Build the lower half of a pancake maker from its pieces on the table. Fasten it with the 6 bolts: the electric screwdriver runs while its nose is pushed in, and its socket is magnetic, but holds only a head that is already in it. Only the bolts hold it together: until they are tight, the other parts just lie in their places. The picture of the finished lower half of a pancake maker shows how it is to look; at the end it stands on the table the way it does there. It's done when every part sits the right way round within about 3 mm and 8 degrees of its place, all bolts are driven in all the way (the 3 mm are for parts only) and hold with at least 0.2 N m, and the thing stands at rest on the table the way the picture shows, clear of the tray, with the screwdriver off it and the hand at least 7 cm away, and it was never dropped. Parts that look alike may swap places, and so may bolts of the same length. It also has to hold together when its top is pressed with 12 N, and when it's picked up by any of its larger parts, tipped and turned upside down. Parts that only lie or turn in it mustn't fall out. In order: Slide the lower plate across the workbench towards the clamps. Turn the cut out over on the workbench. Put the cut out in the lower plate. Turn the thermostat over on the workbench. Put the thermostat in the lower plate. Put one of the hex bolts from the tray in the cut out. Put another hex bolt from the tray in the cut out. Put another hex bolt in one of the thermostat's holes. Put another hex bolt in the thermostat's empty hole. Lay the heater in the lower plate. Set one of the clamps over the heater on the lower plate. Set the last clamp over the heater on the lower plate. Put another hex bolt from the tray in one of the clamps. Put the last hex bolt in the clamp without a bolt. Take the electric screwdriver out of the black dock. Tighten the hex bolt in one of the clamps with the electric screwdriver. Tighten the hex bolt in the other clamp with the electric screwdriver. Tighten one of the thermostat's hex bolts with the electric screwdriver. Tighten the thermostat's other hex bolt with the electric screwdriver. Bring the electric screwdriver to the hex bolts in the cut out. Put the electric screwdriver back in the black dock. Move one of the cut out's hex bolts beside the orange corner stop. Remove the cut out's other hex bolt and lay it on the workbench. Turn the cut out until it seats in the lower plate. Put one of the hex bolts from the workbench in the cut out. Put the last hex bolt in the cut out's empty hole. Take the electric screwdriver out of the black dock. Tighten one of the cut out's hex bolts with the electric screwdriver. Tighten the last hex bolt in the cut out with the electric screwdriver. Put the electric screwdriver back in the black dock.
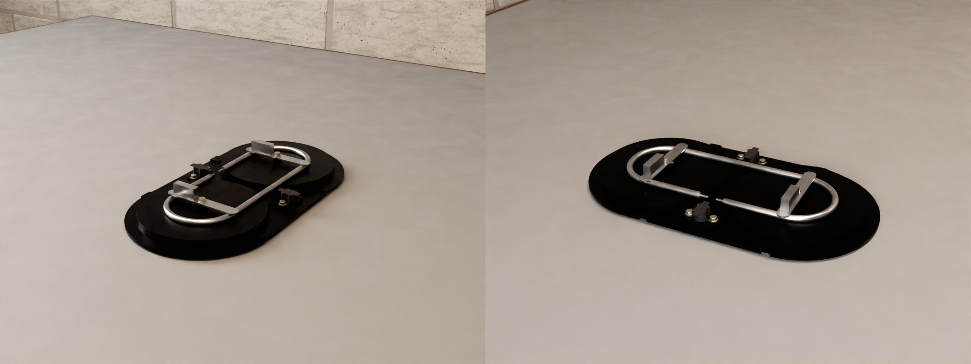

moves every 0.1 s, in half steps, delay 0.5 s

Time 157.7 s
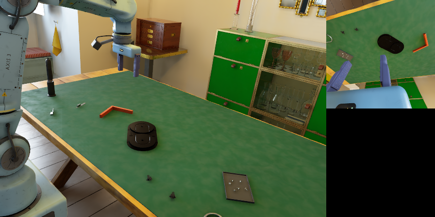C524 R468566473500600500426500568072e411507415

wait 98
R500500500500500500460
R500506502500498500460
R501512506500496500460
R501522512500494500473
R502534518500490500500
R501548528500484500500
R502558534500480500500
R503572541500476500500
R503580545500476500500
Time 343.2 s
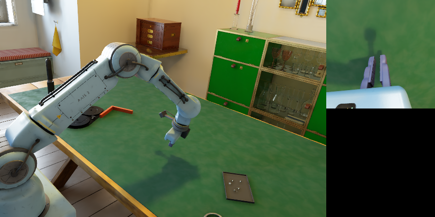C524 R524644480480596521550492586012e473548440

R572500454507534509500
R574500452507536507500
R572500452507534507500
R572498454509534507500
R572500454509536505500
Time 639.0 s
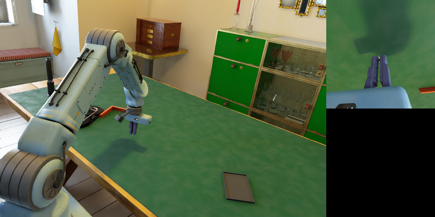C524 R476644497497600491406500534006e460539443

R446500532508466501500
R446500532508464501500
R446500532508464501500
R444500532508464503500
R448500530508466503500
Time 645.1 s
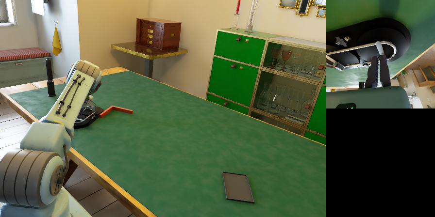C524 R406650538477597507470499405006e438571461

R498506498483496506500
R498504498487496505500
R500502498494498503500
hold
R500500500
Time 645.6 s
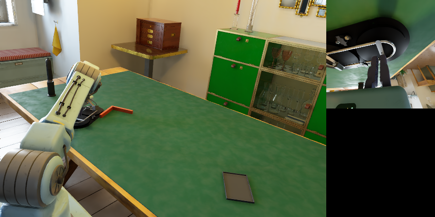C524 R406649538476597502471495404006e438574461

hold
hold
hold
hold
hold
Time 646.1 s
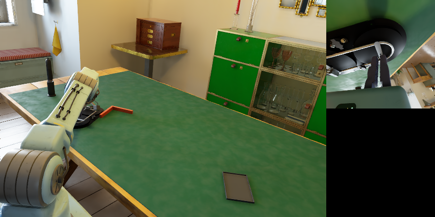C524 R406650537473596493474485405006e435582463

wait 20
R502494500
R502486498498500498500
R509480493499498492500
R518476484498496486500
R529480473497494477500
R540492464497492470500
R545496459498490466500
R549496457498488466500
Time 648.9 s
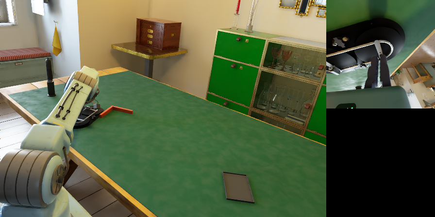C524 R407648537474596492474485405006e435582463

R549496457498488464500
R549496459498488464500
R545496461500488464500
R545498461500488464500
R545496459502488464500
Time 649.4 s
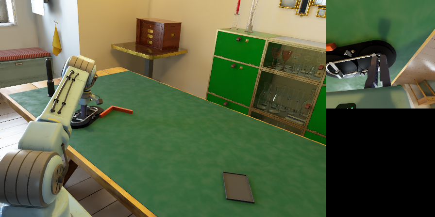C524 R416644528500599489478490403006e435567460

R545496461502486466500
R540500464502488466500
R536506468500490464500
R525516477500492464500
R513526487500494464500
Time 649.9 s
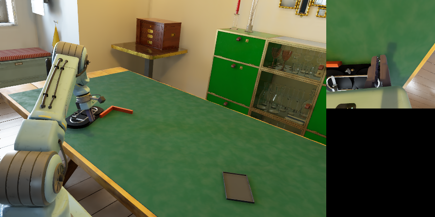C524 R430644517534594491486496401006e429554455

R504532496498498466500
R500532500498500468500
R498530500499500470500
R498530500499500472500
R498522500498500478500
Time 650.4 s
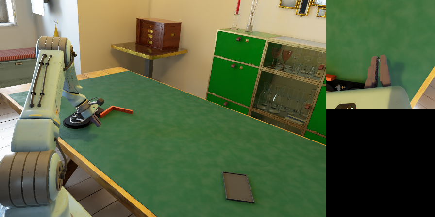C524 R439645509563578497495500400006e419550451

R500514500500500486500
R500506500501498492500
hold
hold
hold
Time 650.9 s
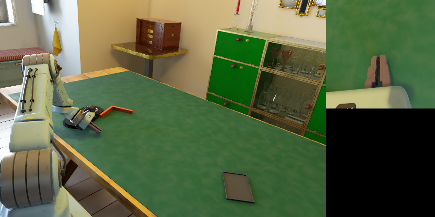C524 R440654508583555496495500400006e404567454

hold
R500502500
R500504500
R500504500
R500504500
R500506500
hold
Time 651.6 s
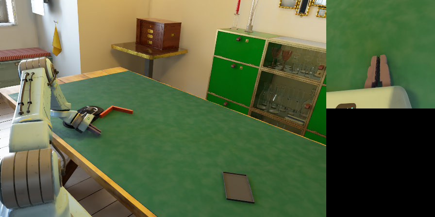C524 R440655508585552497496500400006e402569454

R502504500
R500500500
hold
hold
hold
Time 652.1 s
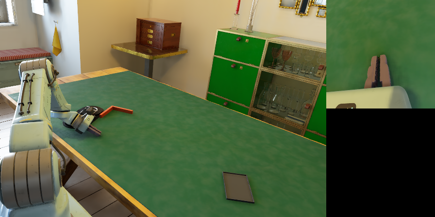C524 R440656509585552497496500400006e402570455

hold
hold
hold
R502500500500502500514
R502500500500502500506
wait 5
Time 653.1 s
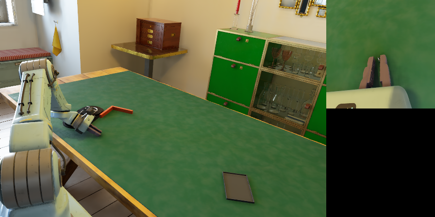C524 R440656509585552496495500400019e402570455

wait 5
R500500498
R500498498
R498494498
R500488498
R500480500
R500472500
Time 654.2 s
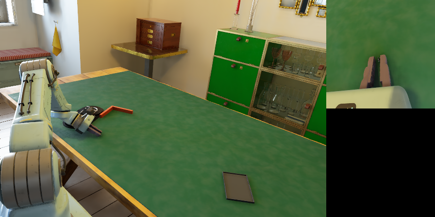C524 R440656508585552496495500400012e402570455

R500466500
R502462500
R500470500
R500480500
R500492500
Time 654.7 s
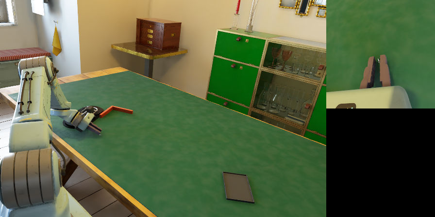C524 R440653508585552496496500400012e402568454

hold
hold
hold
hold
hold
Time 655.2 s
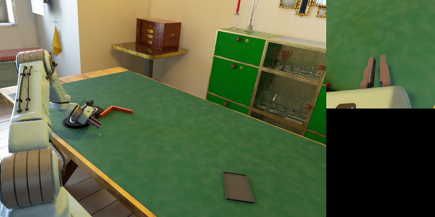C524 R440645508585552496496500400012e403562452

hold
R500498500
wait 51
R500500500500498502500
R498500500500496504500
R496500498499496508500
R494500497500492514500
R492500499500486520500
R490498499499484524500
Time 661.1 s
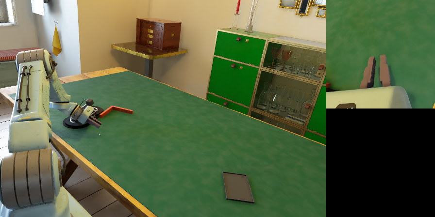C524 R440645508585552496495500400012e403562452

R488498497497482528500
R488500497497482528500
R488502497497482524500
R490512499499484508500
R492522499503486490500
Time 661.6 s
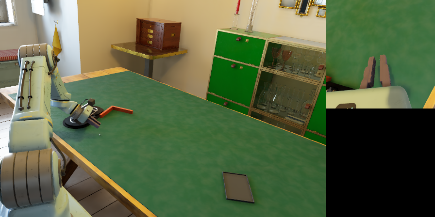C524 R438645508578563503505500400012e408553450

R494528497505492476500
R498522500507498471500
R500518502507500471500
R500516500505500474500
R500512498504500482500
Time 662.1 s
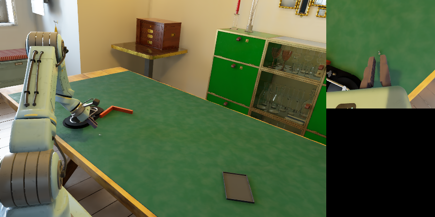C524 R436646507565575513520500402012e413546448

R500506500503500490500
R500504500
R500502500500500498500
R500500500
hold
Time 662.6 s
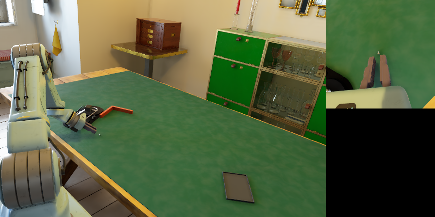C524 R435652507581555519523499403012e398559449

hold
hold
hold
hold
hold
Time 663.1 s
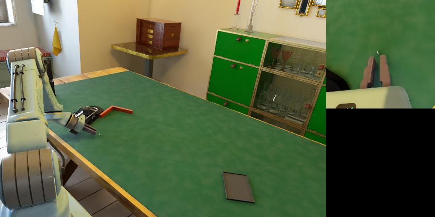C524 R435653507583552519523500403012e397560449

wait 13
R502502500
R506504503500498500500
R510506503500496500500
R514506504500496500500
R513506506
R513508506500496500500
R512508503
R508506503
R506504503
R504504502
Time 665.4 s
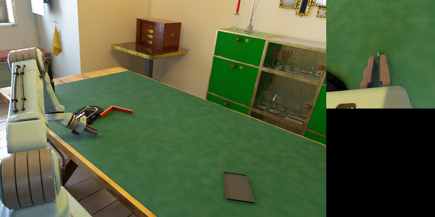C524 R437654508583552521525500403012e398561450

R502504500
R502506500
hold
hold
hold
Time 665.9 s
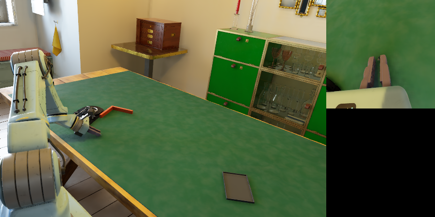C524 R440656509582552522527500404012e399562451

hold
hold
R502504500500498500494
R502504500500498500494
R502504500500500500488
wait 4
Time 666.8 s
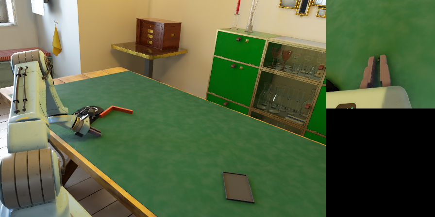C524 R440656509582552523527500404012e399562451

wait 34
R502502498498502502500
R502498498497502506500
R502492498497500512500
R500482500496500518500
R500474500493500525500
R502470500490500531500
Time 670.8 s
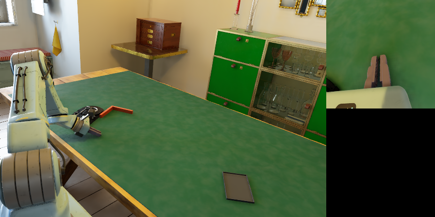C524 R440656509582552524528500404006e399562451

R502468502490502535500
R495470506490504535500
R487474513492506533500
R476482519492512533500
R469490527494516532500
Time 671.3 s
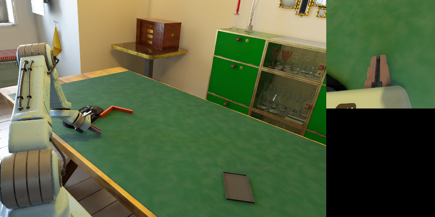C524 R440653509574563521527500404006e406554450

R464496532495518530500
R460498536495520530500
R460500536497520530500
R460498536499520530500
R460498534501520530500
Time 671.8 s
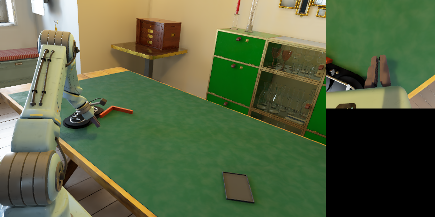C524 R436645512549587510521500402006e426545450

R460498536501520530500
R460498536501520530500
R460500536503520530500
R462498534505520531500
R460498534505520531500
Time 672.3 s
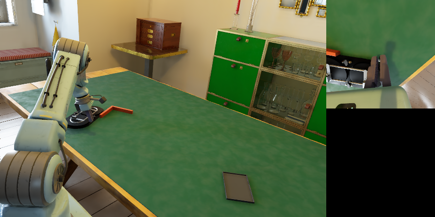C524 R426644521526596501504500400006e432552454

R460500534507520529500
R464506532507518527500
R473520523506514521500
R484532514505508513500
R491526507502504504500
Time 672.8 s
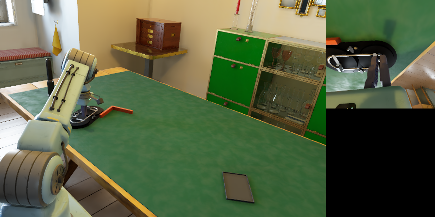C524 R414644531495600500483500401006e437563458

R498518502
R500508500
hold
hold
hold
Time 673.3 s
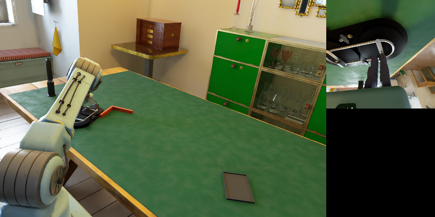C524 R407647537477597507471500404006e439569460

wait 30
R500502500
R498502498502500500500
R498504496
R499504494
R497504494502502500500
R496504496
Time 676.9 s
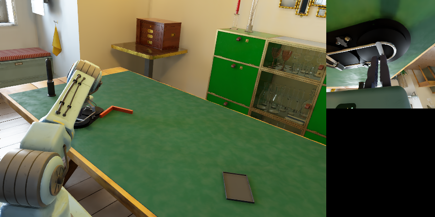C524 R406650538477597507470500404006e439571461

R498504498
R500506500
R500504500
R500504500
R500504500
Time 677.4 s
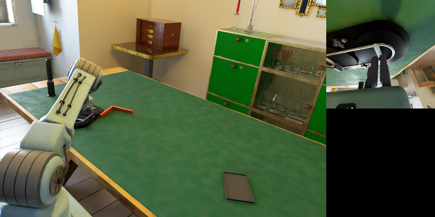C524 R406651536477597509470501405006e439569460

hold
hold
hold
hold
hold
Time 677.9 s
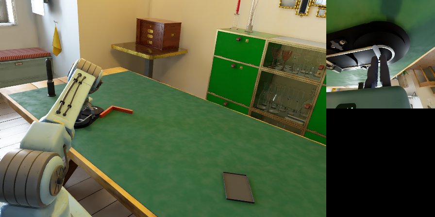C524 R406652536477597508470501405006e439570460

hold
R500502500
hold
R500502500
R500502500
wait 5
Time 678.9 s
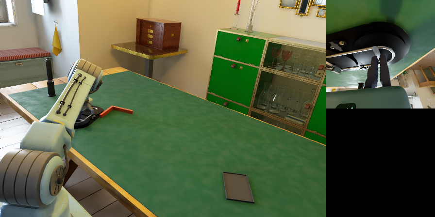C524 R406652536477597509470501405006e439570461

R500500500500500500514
R500500500500500500504
hold
hold
hold
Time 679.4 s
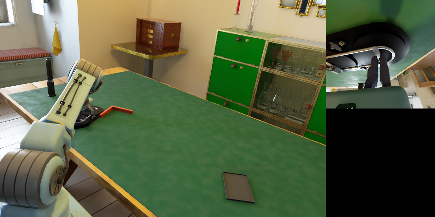C524 R406653536477597509470501405006e439570461

hold
hold
hold
hold
hold
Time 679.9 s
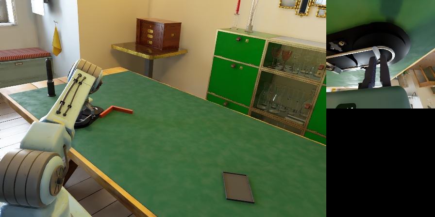C524 R406653536477597509470501405010e439570461

R500498500
R500496498
R500490498
R500484500
R500478500
